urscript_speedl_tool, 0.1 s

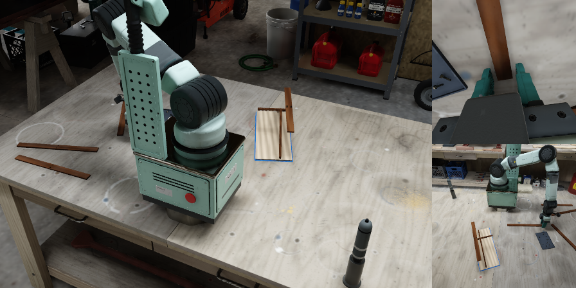R -300 988 1442, 0 100 0, -38 0 -93, 37. Camera 1003, -1 58 81, 100 1 0

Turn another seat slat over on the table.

speedl(in_tool([0.001, -0.002, 0.006, 0.00, 0.00, 0.00]), a=5)
rq_move(154)
